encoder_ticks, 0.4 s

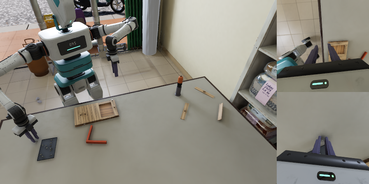R joints 75 77 -96 91 -94 70 -12, 409 -489 785, -1 0 -100, -44 90 0, 17. L joints 111 44 -100 115 -75 88 141, 400 171 993, 1 0 -100, 95 -31 0, 43. Torso joints 352. Base. Camera 1353 -382 1761, -58 47 -66, 64 77 -2
2897,2927,957,3078,982,2839,1913,17,3309,2551,907,3352,1194,3048,3651,43,352,0,0,2048

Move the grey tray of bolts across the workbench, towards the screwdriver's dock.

2882,2907,953,3056,981,2818,1901,13,3309,2551,907,3352,1194,3048,3651,43,352,0,0,2048
